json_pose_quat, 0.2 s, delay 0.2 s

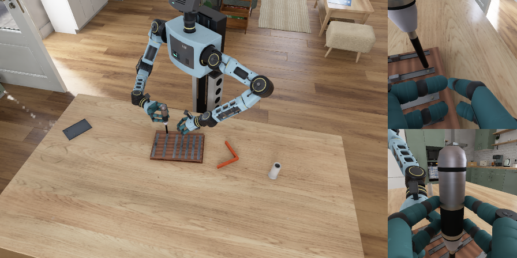R 410 175 190, -9 100 2, 100 9 0, 26, tips 19 -21 130, 19 21 131, -19 20 131, -19 -21 131. L 339 207 79, 34 -74 -58, -91 -42 0, 0, tips 1 0 132, 19 -13 105, -19 -13 106, -19 13 106. Base. Camera 914 935 1166, -44 -46 -77, -72 69 -1
{"right": {"position": [0.410, 0.175, 0.190], "rotation": [0.525, -0.472, -0.518, -0.484], "gripper": 0.026, "thumb": [0.019, -0.021, 0.130], "index": [0.019, 0.021, 0.131], "middle": [-0.019, 0.020, 0.131], "ring": [-0.019, -0.021, 0.131]}, "left": {"position": [0.339, 0.207, 0.079], "rotation": [0.248, 0.748, -0.477, 0.388], "gripper": 0.000, "thumb": [0.001, 0.000, 0.132], "index": [0.019, -0.013, 0.105], "middle": [-0.019, -0.013, 0.106], "ring": [-0.019, 0.013, 0.106]}, "base": [0.000, 0.000, 0.000]}

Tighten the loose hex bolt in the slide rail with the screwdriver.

{"right": {"position": [0.411, 0.175, 0.178], "rotation": [0.524, -0.472, -0.518, -0.483], "gripper": 0.011, "thumb": [0.019, -0.001, 0.122], "index": [0.018, -0.010, 0.116], "middle": [-0.020, -0.013, 0.113], "ring": [-0.020, 0.012, 0.114]}}
